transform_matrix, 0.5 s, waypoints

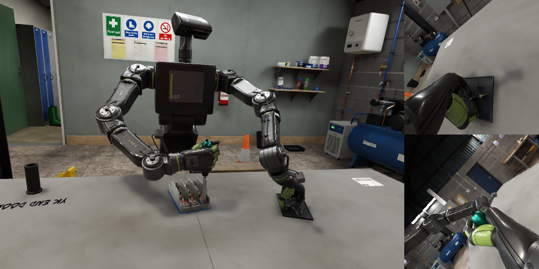R 485 52 197, -67 74 9, 74 66 14, 0, tips 35 64 103, 20 38 68, 5 37 68, -9 32 64, -22 31 61. L 586 305 0, 0 -1 -100, 24 -97 1, 5, tips 17 -32 106, 18 -62 107, 7 -43 70, -10 -42 61, -22 -40 55. Base. Camera 1237 -176 441, -94 22 -25, 21 98 6
right matrix: -0.044 0.739 -0.672 0.485 -0.161 0.658 0.735 0.052 0.986 0.141 0.090 0.197; gripper: 0.000; thumb: 0.035 0.064 0.103; index: 0.020 0.038 0.068; middle: 0.005 0.037 0.068; ring: -0.009 0.032 0.064; little: -0.022 0.031 0.061
left matrix: 0.971 0.238 0.004 0.586 0.238 -0.971 -0.006 0.305 0.003 0.007 -1.000 0.000; gripper: 0.005; thumb: 0.017 -0.032 0.106; index: 0.018 -0.062 0.107; middle: 0.007 -0.043 0.070; ring: -0.010 -0.042 0.061; little: -0.022 -0.040 0.055
base: 0.000 0.000 0.000

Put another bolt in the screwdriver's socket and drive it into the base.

right matrix: -0.044 0.740 -0.672 0.484 -0.156 0.659 0.736 0.052 0.987 0.137 0.086 0.197; thumb: 0.034 0.064 0.102; index: 0.020 0.046 0.056; middle: 0.005 0.045 0.055; ring: -0.011 0.043 0.053; little: -0.021 0.039 0.049
left matrix: 0.971 0.238 0.004 0.586 0.238 -0.971 -0.006 0.305 0.003 0.007 -1.000 0.018; gripper: 0.006; index: 0.018 -0.063 0.108; middle: 0.007 -0.043 0.074; ring: -0.010 -0.042 0.065; little: -0.022 -0.041 0.057
base: 0.000 -0.001 0.001
